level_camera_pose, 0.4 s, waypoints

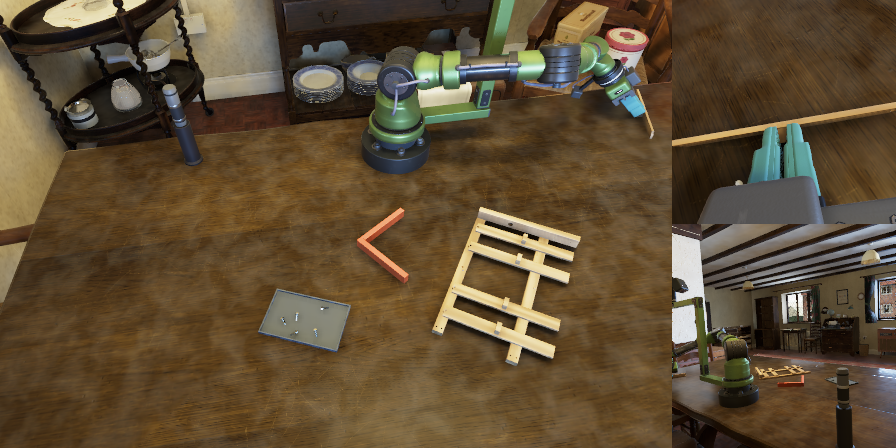R 760 727 1027, 72 67 -17, -22 0 -97, 7. Camera 1508, -3 74 67, 100 4 0
R690682507572567483478500403007

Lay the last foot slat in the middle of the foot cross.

R689679506572568483477501403000
